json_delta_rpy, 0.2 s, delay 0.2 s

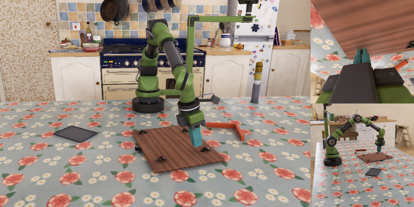R 502 131 49, -5 25 -97, -98 -22 0, 6. Camera 1259 -83 433, -95 9 -31, 9 100 1

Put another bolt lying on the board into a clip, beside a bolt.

{"arm": {"grip": 0.00}}
